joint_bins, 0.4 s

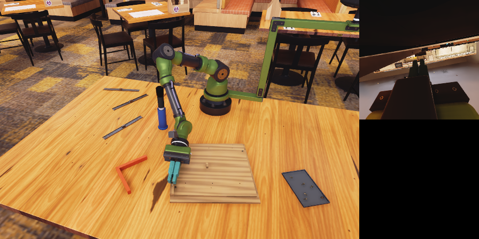R joints 50 61 48 114 2 -49 154, 574 -39 60, 94 11 -32, -12 99 0, 6. Camera 1059 164 720, -75 -26 -60, -31 95 -2

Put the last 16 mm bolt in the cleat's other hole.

134 136 136 128 130 129 115 0
